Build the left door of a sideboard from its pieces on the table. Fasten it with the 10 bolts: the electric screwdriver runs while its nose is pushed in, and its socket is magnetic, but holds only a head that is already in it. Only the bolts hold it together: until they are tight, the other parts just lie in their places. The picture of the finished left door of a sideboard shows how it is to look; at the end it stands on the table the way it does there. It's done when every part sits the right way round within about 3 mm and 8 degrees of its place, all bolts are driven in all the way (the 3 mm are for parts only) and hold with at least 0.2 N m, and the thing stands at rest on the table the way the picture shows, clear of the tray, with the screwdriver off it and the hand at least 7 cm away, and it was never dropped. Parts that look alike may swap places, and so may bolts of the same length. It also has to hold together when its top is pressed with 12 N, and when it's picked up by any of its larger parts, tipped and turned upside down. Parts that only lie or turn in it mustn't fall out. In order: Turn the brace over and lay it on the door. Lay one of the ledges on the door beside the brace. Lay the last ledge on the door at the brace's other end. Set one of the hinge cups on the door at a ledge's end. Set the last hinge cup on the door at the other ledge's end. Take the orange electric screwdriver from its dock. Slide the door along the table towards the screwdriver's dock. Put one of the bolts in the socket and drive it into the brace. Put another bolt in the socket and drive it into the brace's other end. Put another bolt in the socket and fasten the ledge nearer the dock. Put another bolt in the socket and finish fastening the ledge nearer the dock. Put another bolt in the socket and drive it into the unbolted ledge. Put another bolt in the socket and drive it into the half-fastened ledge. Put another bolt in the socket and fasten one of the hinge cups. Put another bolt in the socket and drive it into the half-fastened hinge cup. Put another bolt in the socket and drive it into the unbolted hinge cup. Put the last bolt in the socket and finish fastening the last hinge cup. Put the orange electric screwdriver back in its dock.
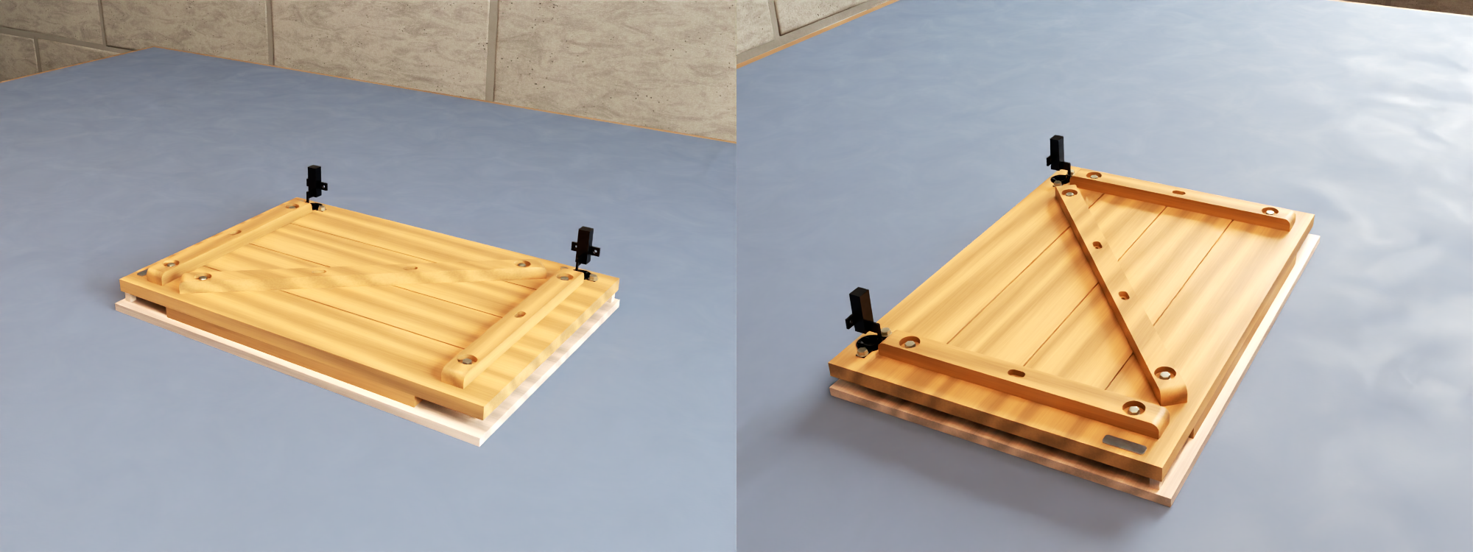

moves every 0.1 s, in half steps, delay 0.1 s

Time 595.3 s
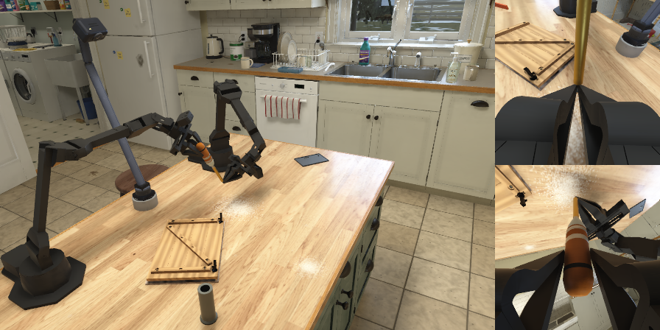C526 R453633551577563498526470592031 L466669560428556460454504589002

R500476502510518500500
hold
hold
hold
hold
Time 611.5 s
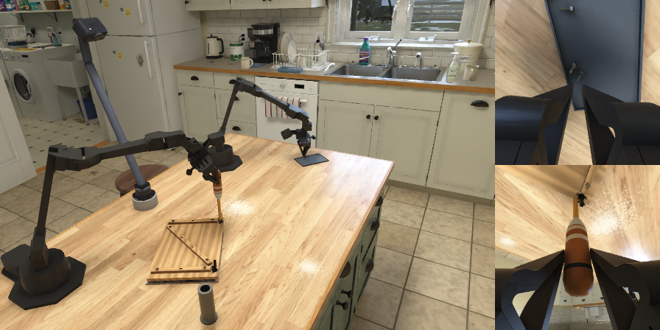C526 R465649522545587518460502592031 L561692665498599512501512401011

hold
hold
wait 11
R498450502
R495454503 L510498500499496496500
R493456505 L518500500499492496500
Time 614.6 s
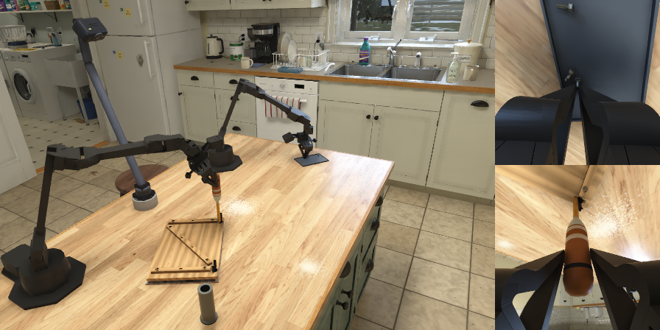C526 R464652523546587518460502592031 L563696665498599512507512401003

R500460500
R500460500
hold
hold
hold
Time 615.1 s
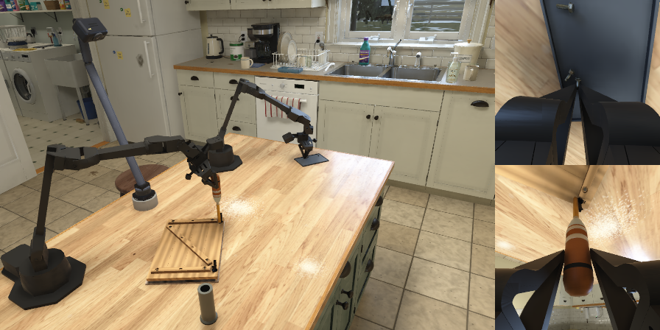C526 R464653523546587518460502592031 L563696665498599512507512401003

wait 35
R500458500
R502476500503500495500
R502492500500500498500
R502500500500500500500
R500504500
R500508502500500502500
R500510502
hold
R500508502500500502500
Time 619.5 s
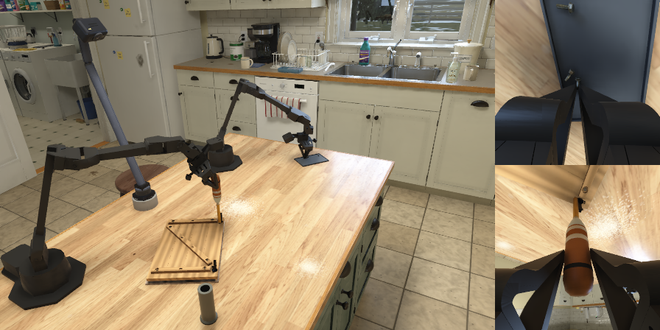C526 R464654523546587518460502592031 L563696665498599512507513401003

hold
R498506502
R498506502
hold
hold
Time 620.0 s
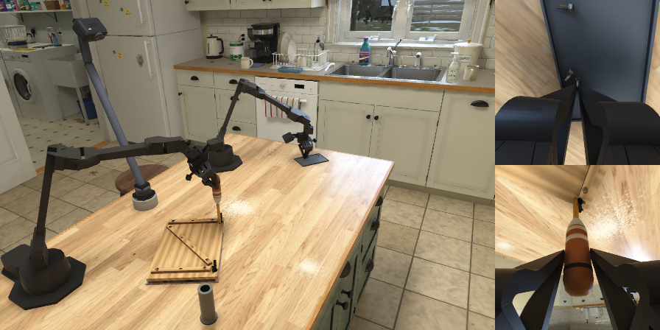C526 R464654523546587518460502592031 L563697665498599512507513401003

R498504500
hold
hold
R498506502
hold
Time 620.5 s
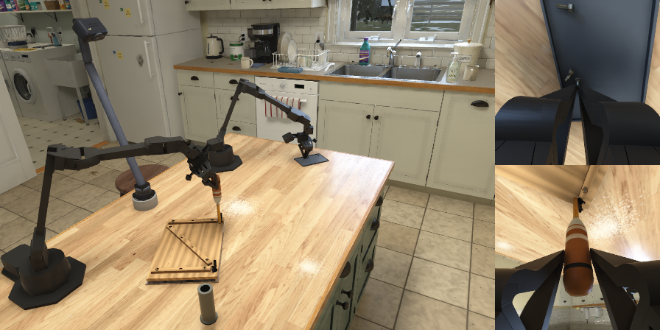C526 R464654523546587518460502592031 L563697665498599512507513401003

hold
hold
hold
R500506502
R500506502499500504500
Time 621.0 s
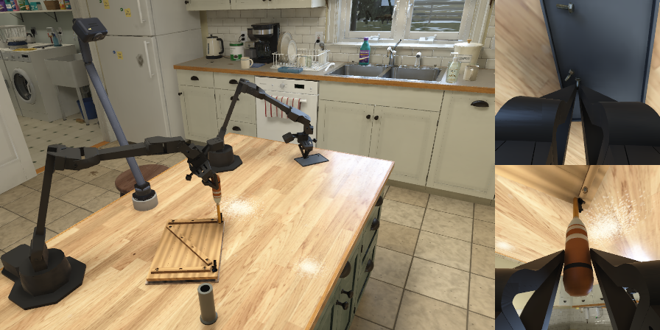C526 R464654523546587518460502592031 L563697665498599512507513401003

R500502502500500502500
R500478502503500496500
R497456504504500491500
R497452504
R499452504
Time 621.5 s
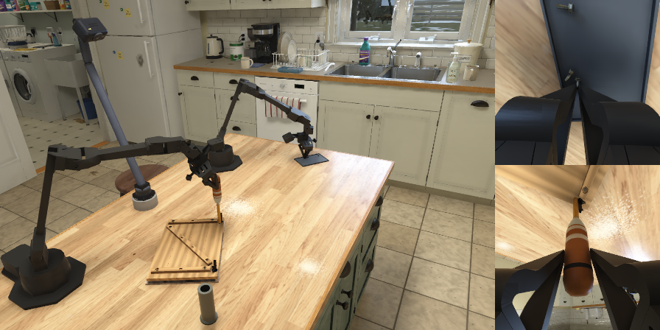C526 R464654524546587518460502592031 L563697665498599512507513401003

hold
hold
hold
hold
hold
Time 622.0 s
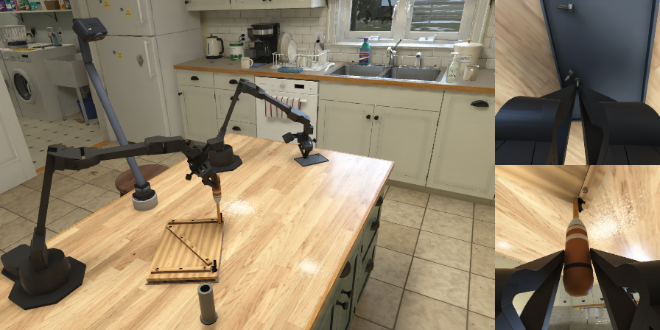C526 R464654524545587518460502592031 L563697665498599512507513401003

hold
hold
hold
R500462502504500493500
R500484502502500498500
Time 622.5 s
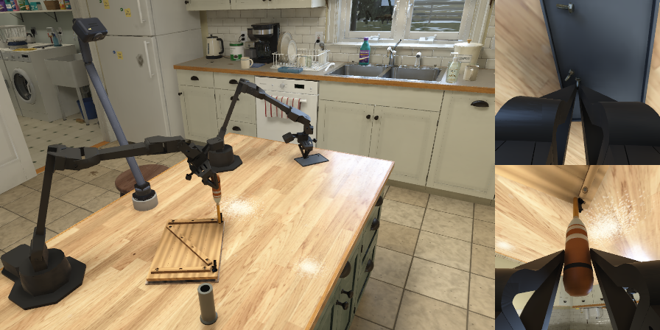C526 R464654524545587517460502592031 L563696665498599512507513401003

R500502502500500502500
R498512500499500504500
R498518500499500506500
R496518499
hold
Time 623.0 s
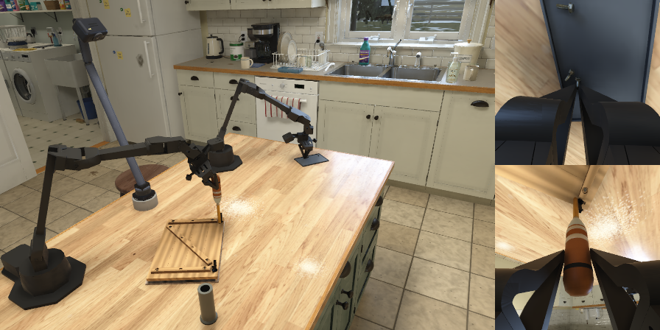C526 R464654524545588517460502591031 L563697665498599512507513401003

hold
hold
R494516499
hold
hold
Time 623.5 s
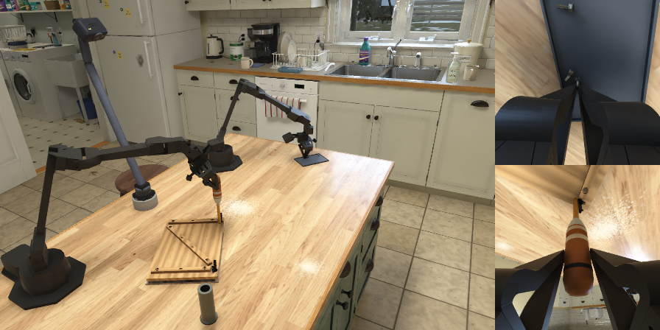C526 R464655524545588518460502591031 L563697665498599512507513401003

hold
R494518499
hold
hold
R494518499
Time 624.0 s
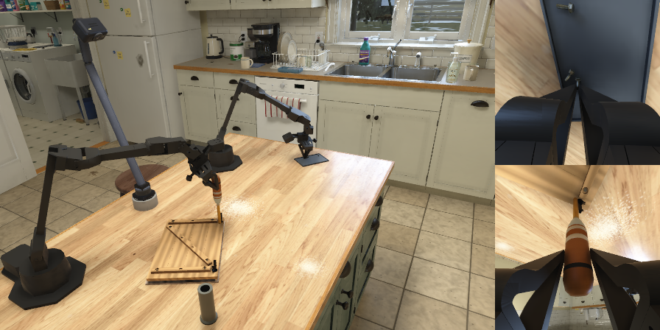C526 R464655524545588518460502591031 L563697665498599512507513401003

hold
hold
hold
hold
hold
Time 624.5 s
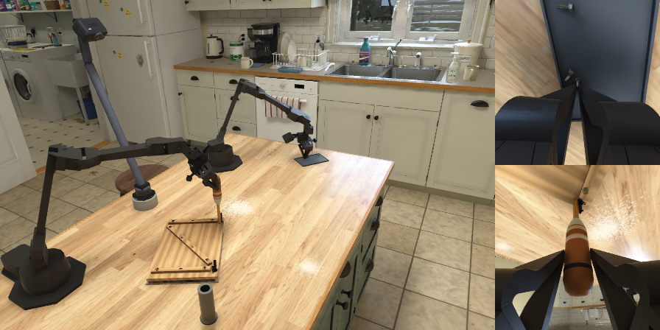C526 R464655524545588518460502591031 L563697665498599512507513401003

hold
hold
hold
hold
hold
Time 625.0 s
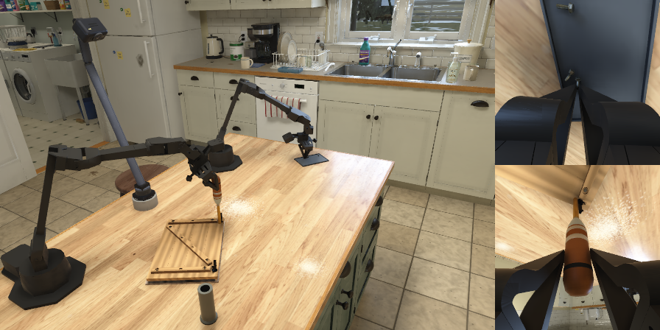C526 R464655524545588518460502591031 L563697665498599512507513401003

hold
hold
hold
hold
R495514497499504506500
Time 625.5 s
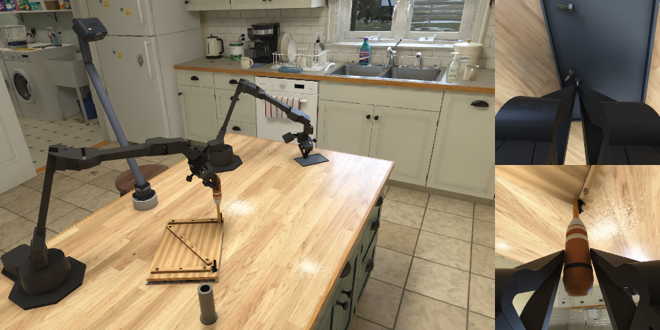C526 R464655524545588518458503591031 L563697665498599512507513401003

R494514499
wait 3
R494510499
R496478501502500498500
R500444502506500489500
R500434500507500487500
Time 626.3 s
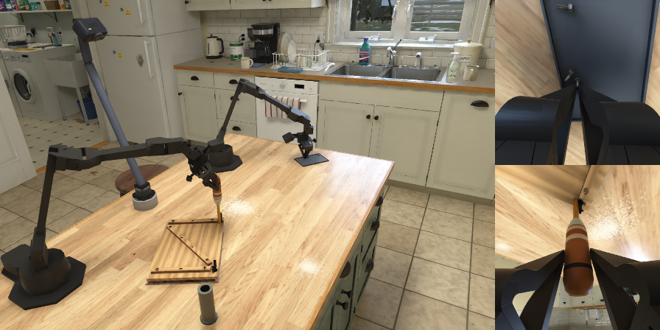C526 R464655524545588518460502591031 L563697665498599512507513401003

R502436498
R502436502
R499436506506498489500
R501434504
R504432499507500487500
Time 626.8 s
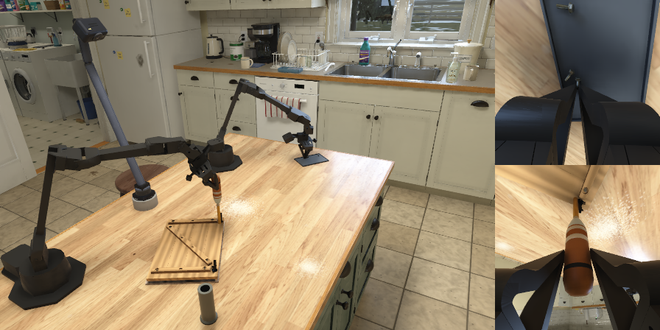C526 R464654524545588518459502591031 L563697665498599512507513401003

R506432501
R505430505505500487500
R505428503
R506428499
R507432497
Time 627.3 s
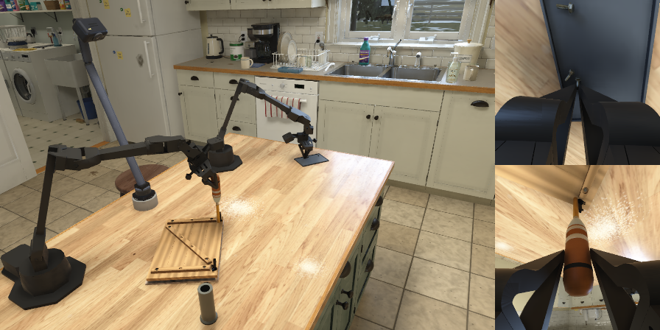C526 R464653524544588518459502591031 L563696665498599512507513401003

R507432497
R507432497
hold
hold
hold
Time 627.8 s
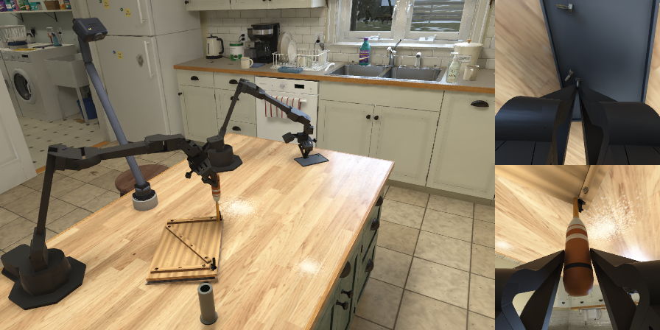C526 R464652524544588518459502591031 L563696665498599512507513401003

hold
hold
hold
hold
hold
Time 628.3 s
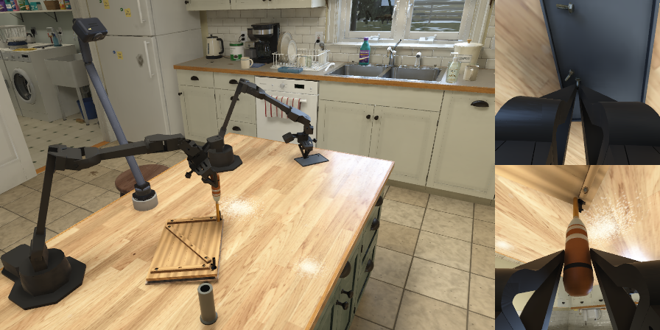C526 R464652524544588518459502591031 L563696665498599512507513401003

hold
hold
hold
hold
hold
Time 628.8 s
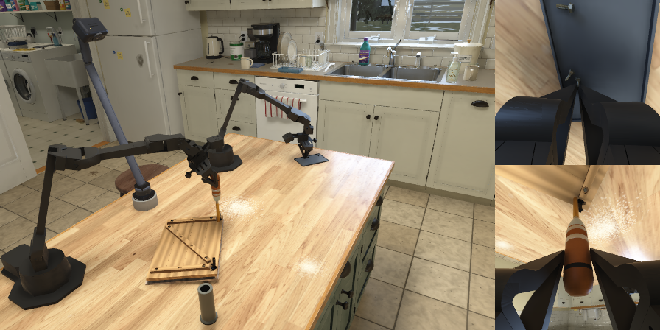C526 R464652524544588518459502591031 L563696665498599512507513401003

hold
hold
hold
hold
hold
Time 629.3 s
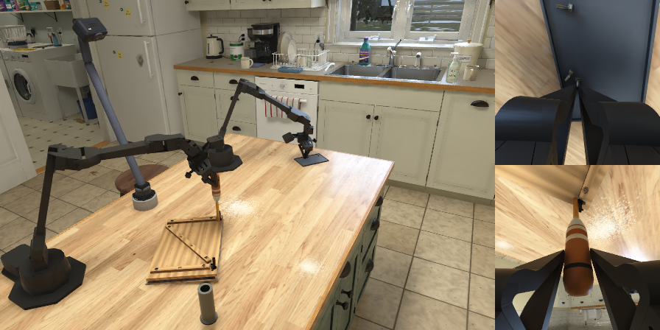C526 R464652524544588518459502591031 L563696665498599512507513401003

R505440497507502487500
hold
hold
hold
hold
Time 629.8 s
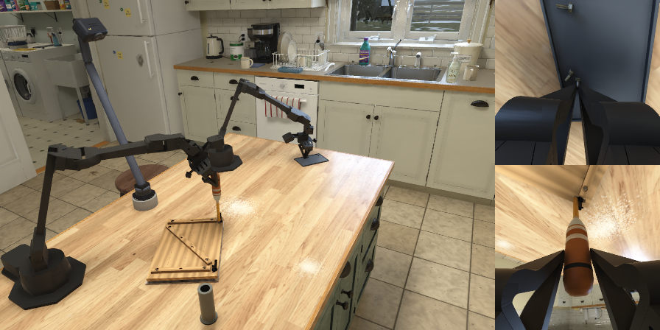C526 R464652524545588518459502591031 L563696665498599512507513401003

L505500505
hold
hold
hold
hold
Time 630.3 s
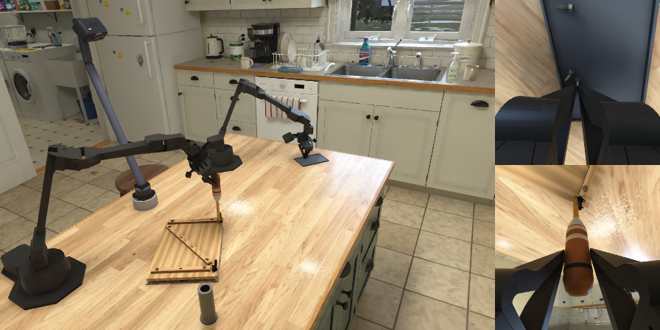C526 R464652524545588518459502591031 L563696665498599512507513401003

hold
hold
hold
hold
hold
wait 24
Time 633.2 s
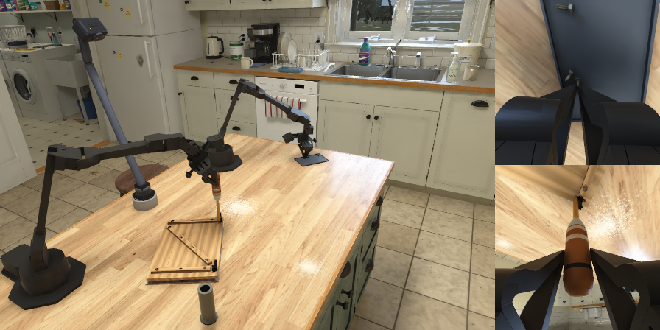C526 R464651524545588518459502591031 L563696665498599512507513401003

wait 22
L505498505
L505488503497496495500
L504480499495492493500
L504476499493486493500
L505476497492482490500
L503476496490480490500
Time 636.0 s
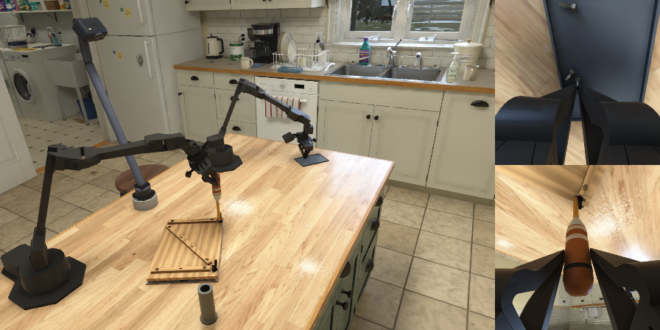C526 R464651524545587518459502591031 L562696665498599510513510401003

L503478496488478489500
L505476497488478489500
L505476497488480489500
L507476497490482490500
L506476499492486490500
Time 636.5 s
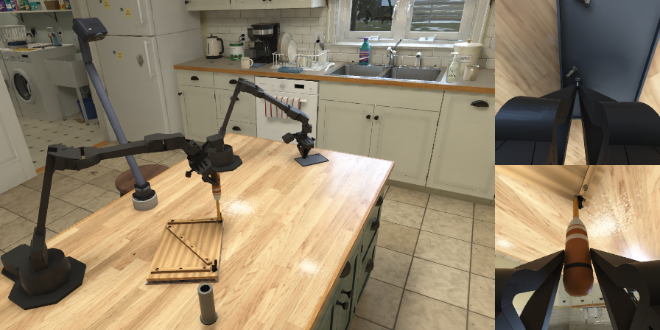C526 R464651524545587518459502591031 L562697664500600502527502404003

hold
L506478501497494493506
L504486501499496496500
L500494500498496498500
L502488500
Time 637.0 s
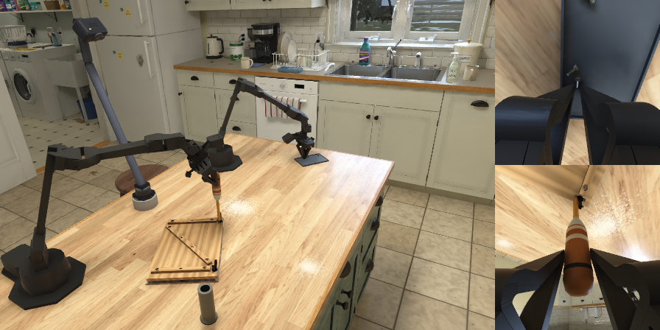C526 R464651524545587518459502591031 L562697664500600500531500405007

L506480501499498496500
L510484502
L514488503499500496500
L516490503
hold
L509496504500500498500
L507498504
L505500503
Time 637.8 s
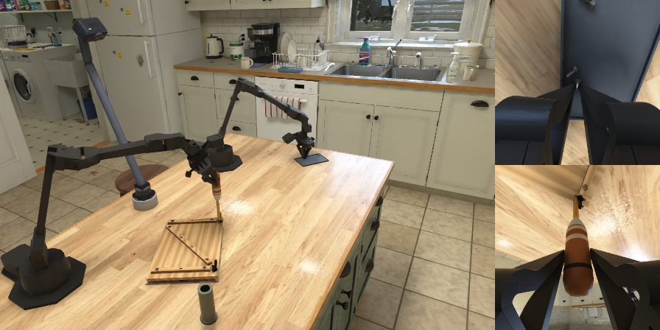C526 R464651524545587518459502591031 L562697664500600500531500405007

L506502501500500500497
hold
hold
hold
hold
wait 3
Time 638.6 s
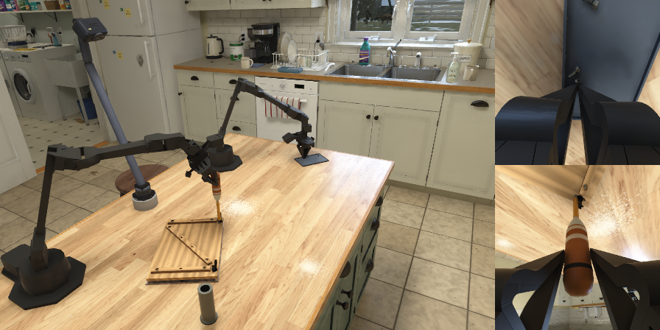C526 R464651524545587518459502591031 L562697665500600500531500405002

hold
hold
hold
hold
hold
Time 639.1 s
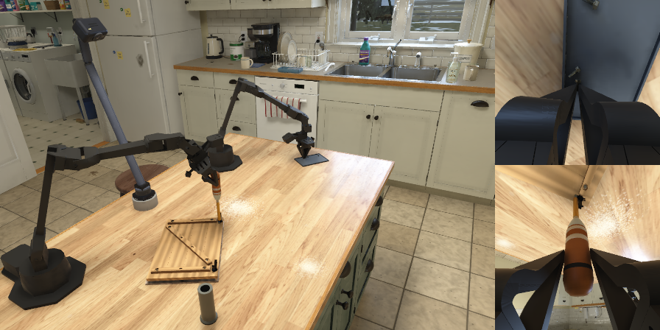C526 R464651524545587518459502591031 L562697665500600500531500405002

hold
hold
hold
hold
hold
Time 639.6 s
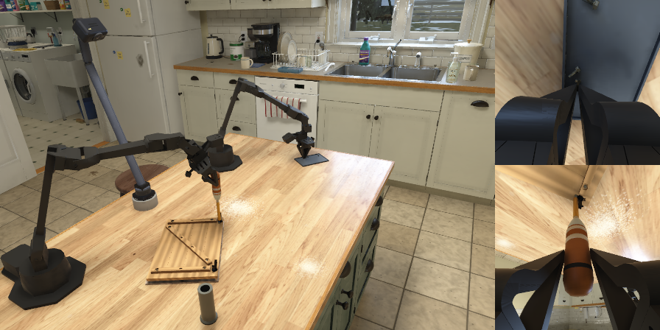C526 R464651524545587518459502591031 L562697665500600500531500405002

hold
hold
hold
hold
hold
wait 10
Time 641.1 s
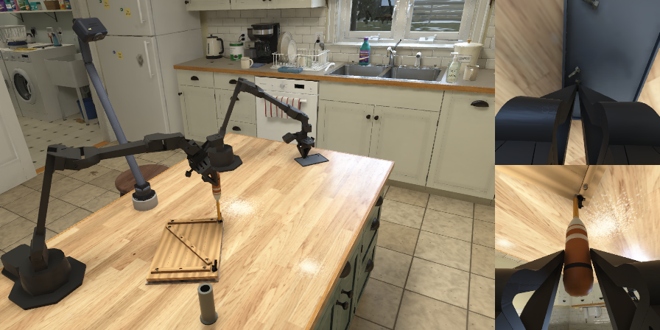C526 R464651524545587518459502591031 L562697665500600500531500405002

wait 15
R502444500 L508488500499498496500
R502432502 L512460502499496494500
R502420502 L504442493495480495500
R502410502 L487436475490456500500
R498406502505500487500 L468438449485432503500
R496400501505498487500 L443448419483416511500
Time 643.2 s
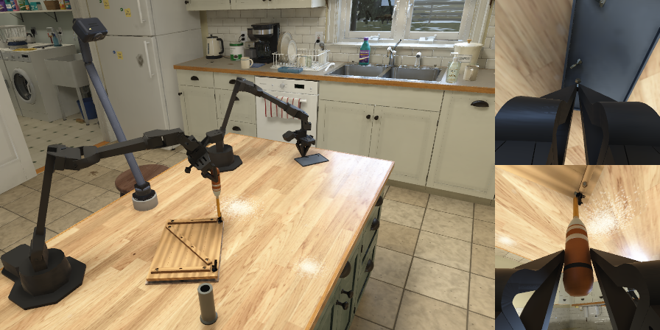C526 R464646524546587518460502591031 L559692662497600496551498414002

R491396504 L425458397482412517500
R486390509508496483500 L419460388483410521500
R480394520509494477500 L418462390487412524500
R475398534510490471500 L418464393490412529500
R472404547513488468500 L413466395492414531500
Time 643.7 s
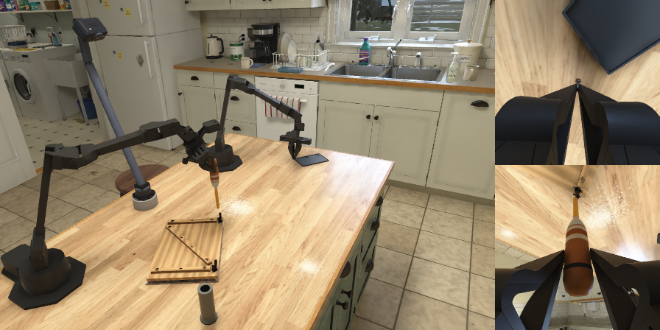C526 R463636526550584520458503591031 L543688641487597482593506465002

R468418559513486468500 L409468394495416536500
R466426565513486466500 L405470393498416538500
R466430567513484464500 L407472393501416543500
R468434565515484466500 L407474393505418546500
R471438561515486468500 L405474393508420549500
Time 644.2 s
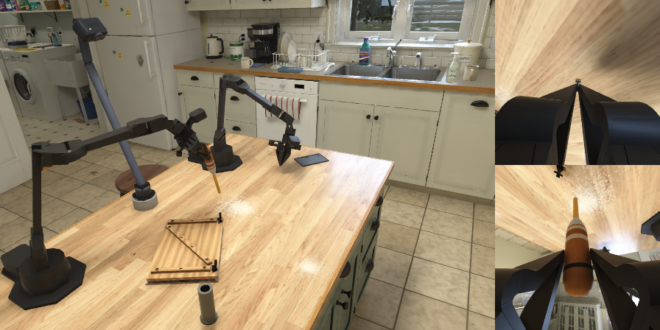C526 R457631539560574531449506586031 L525685620473592470590535527002

R475444554514488470500 L403476393512422551500
R478446549516488471500 L401480394517422555500
R479450541515488475500 L400482398523424558500
R482454529515490477500 L400484402528426561500
R484458517512492480500 L402482400530430563500
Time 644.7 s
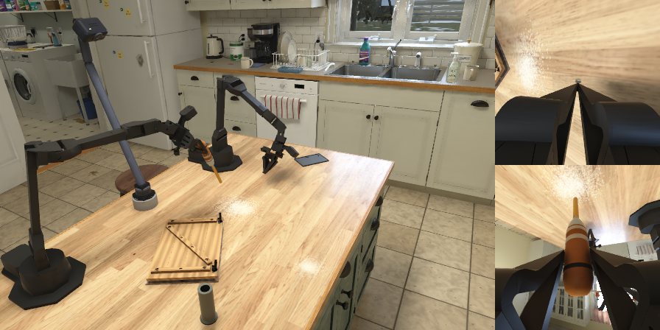C526 R454631549565564540443507582031 L506683599457582463539554575002

R486458509510494482500 L407482395532432562500
R489456506508494483500 L410478392536436562500
R489452504508494483500 L412472390539438561500
R491450502 L410468392543440562500
R491448502 L407468395548442563500
